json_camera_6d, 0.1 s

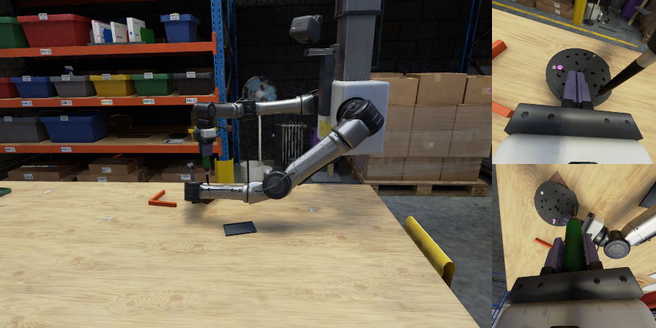R -171 -52 1318, -1 96 29, 56 25 -79, 30. L -211 110 1373, -6 3 100, 100 -4 6, 1. Base. Camera 583, -3 -95 -31
{"right": {"position": [-0.171, -0.052, 1.318], "rotation": [0.830, -0.160, 0.534, 0.557, 0.248, -0.793], "gripper": 0.030}, "left": {"position": [-0.211, 0.110, 1.373], "rotation": [-0.037, -0.999, 0.024, 0.998, -0.035, 0.056], "gripper": 0.001}, "base": [0.000, 0.000, 0.000]}

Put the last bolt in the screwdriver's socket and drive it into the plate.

{"right": {"position": [-0.170, -0.049, 1.319], "rotation": [0.830, -0.161, 0.533, 0.557, 0.248, -0.793], "gripper": 0.000}, "left": {"position": [-0.209, 0.116, 1.374], "rotation": [-0.043, -0.998, 0.035, 0.998, -0.041, 0.054], "gripper": 0.005}, "base": [0.000, 0.000, 0.000]}
